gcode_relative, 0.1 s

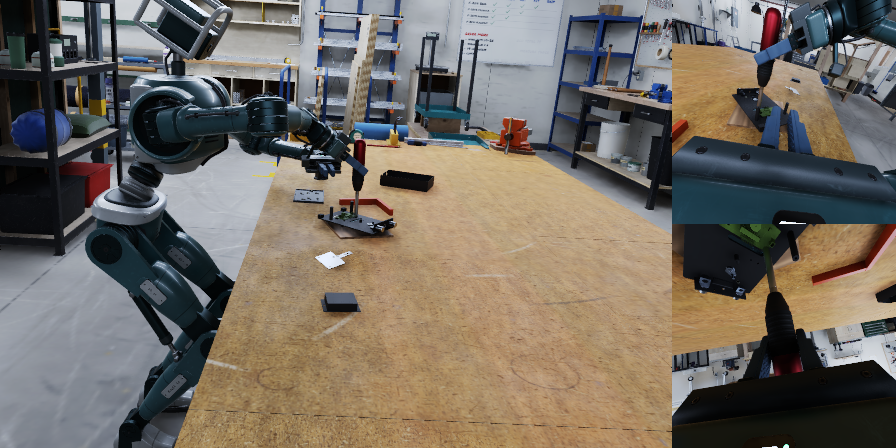R 545 -64 161, 79 15 -59, -19 98 0, 34. L 459 71 115, 19 -98 -5, -98 -19 1, 12. Base. Camera 434 -1713 511, 3 95 -30, 100 -1 6

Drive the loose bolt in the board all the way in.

T1 G91 G1 X0.0 Y0.0 Z0.0 A0.0 B0.0 C0.0 S0.1
